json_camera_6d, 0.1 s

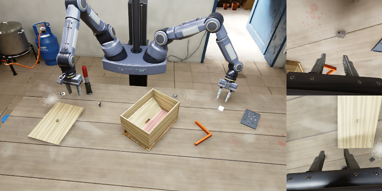R -400 -19 1224, -1 74 67, -97 -16 16, 49. L 520 20 1378, -27 92 29, 86 36 -36, 44. Base. Camera 1033, 1 -74 -67
{"right": {"position": [-0.400, -0.019, 1.224], "rotation": [-0.224, 0.651, -0.725, -0.975, -0.156, 0.160], "gripper": 0.049}, "left": {"position": [0.520, 0.020, 1.378], "rotation": [0.438, -0.151, 0.886, 0.859, 0.361, -0.363], "gripper": 0.044}, "base": [0.000, 0.000, 0.000]}

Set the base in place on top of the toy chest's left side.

{"right": {"position": [-0.438, 0.014, 1.239], "rotation": [-0.241, 0.642, -0.727, -0.971, -0.167, 0.174], "gripper": 0.043}, "left": {"position": [0.532, 0.041, 1.392], "rotation": [0.444, -0.118, 0.888, 0.854, 0.354, -0.380], "gripper": 0.044}, "base": [0.000, 0.000, 0.000]}
